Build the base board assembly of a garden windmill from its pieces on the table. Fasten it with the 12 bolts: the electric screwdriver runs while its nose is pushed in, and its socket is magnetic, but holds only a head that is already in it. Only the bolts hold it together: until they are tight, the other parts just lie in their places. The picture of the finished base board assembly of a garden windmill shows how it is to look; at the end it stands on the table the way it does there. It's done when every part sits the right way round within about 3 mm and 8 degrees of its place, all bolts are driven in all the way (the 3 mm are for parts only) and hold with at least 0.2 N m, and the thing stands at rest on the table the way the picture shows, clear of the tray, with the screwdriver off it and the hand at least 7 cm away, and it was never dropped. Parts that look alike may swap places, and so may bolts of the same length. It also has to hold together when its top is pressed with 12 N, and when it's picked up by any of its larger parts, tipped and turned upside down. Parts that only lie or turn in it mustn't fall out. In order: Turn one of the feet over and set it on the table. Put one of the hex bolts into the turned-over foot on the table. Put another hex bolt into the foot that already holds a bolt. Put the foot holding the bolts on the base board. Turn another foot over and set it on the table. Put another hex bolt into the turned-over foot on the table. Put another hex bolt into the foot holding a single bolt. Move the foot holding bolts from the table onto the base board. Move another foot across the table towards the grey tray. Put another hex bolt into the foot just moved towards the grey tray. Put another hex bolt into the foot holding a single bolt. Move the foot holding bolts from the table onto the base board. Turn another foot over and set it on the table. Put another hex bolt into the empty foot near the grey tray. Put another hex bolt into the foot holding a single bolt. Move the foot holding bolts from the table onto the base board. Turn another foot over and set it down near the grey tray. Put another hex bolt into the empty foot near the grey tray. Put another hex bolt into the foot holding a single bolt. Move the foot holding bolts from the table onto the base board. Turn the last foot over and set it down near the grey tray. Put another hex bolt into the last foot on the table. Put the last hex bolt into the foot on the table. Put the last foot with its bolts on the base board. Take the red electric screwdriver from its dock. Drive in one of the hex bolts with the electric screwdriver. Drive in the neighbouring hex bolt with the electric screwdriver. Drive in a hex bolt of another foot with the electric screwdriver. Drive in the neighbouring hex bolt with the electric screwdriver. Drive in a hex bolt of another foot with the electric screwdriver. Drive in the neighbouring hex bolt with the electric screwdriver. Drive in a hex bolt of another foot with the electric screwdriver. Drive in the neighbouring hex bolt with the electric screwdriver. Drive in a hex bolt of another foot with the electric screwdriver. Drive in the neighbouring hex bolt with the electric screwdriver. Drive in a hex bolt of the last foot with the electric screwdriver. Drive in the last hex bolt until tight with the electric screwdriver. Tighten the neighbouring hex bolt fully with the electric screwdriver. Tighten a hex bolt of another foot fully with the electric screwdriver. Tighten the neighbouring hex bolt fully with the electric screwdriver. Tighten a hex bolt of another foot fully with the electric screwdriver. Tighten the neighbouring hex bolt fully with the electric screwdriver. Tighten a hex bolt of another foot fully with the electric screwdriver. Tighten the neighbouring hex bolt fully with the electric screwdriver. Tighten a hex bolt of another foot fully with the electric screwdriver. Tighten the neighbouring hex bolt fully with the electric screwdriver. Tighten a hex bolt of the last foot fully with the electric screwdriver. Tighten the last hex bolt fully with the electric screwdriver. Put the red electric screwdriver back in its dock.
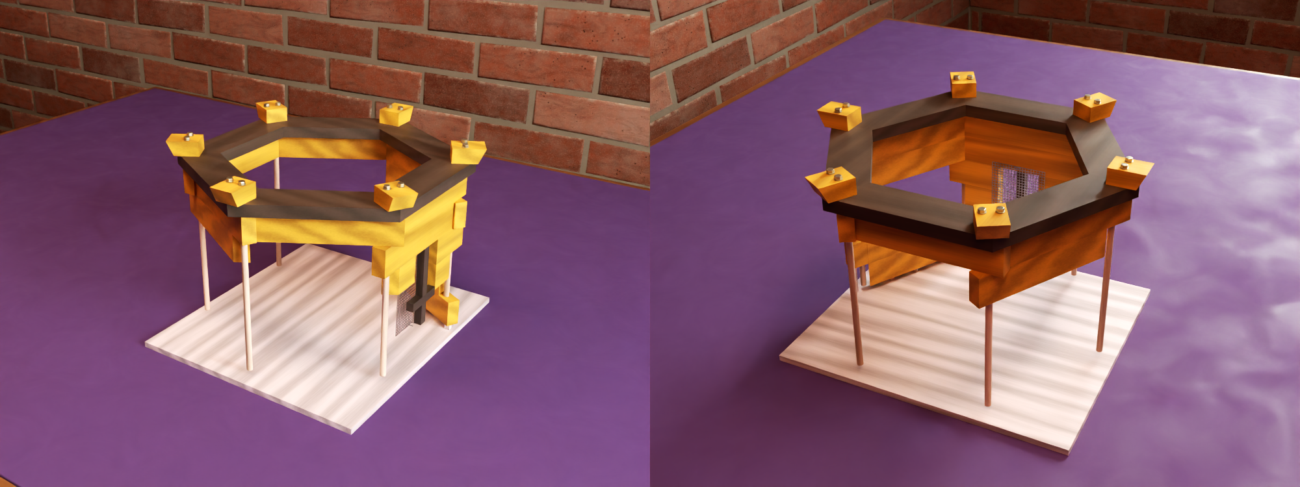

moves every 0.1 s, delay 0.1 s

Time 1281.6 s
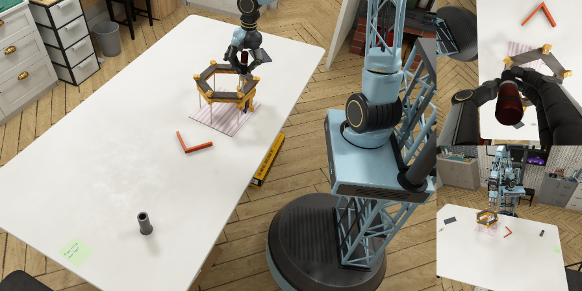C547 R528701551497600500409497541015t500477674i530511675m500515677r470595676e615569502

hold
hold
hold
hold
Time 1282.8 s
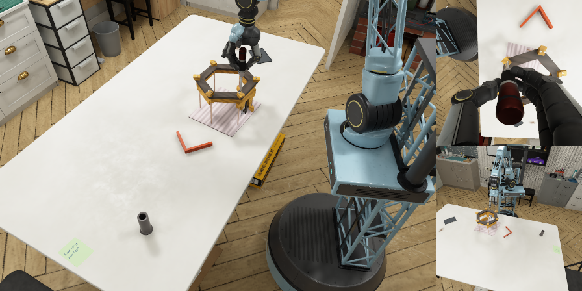C547 R525696550497600501409497542015t500477674i530511676m500515677r470595676e615569500

hold
hold
Rt500520492
hold
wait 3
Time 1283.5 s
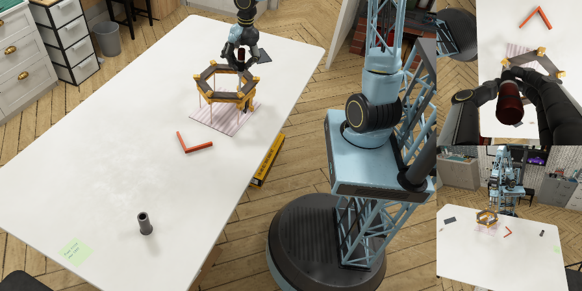C547 R524696550497600501409497542015t500477674i530511676m500515677r470595676e614569501

hold
hold
hold
hold
hold
hold
hold
hold
Rm500482493
hold
hold
hold
hold
hold
hold
hold
hold
hold
hold
Rm500481492
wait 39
R500500500
R501501500
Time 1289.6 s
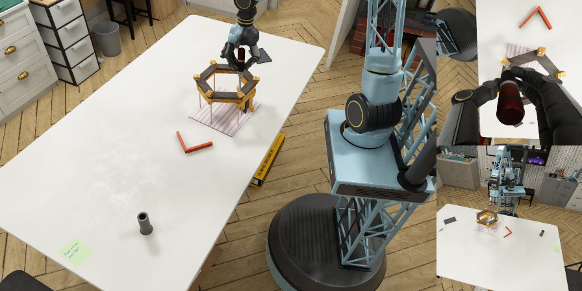C547 R524696550497600501409497542015t500477674i530511676m500515677r470595676e614569501

R501502500500500501500
R501502500501500501500
R501502499
R501502499
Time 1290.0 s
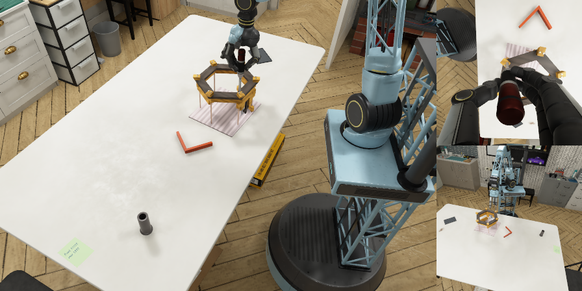C547 R525698550496600501409496542015t500477674i530511676m500515677r470595676e614569501

R500502500
R500502500
R500502500
R501502500t500519492
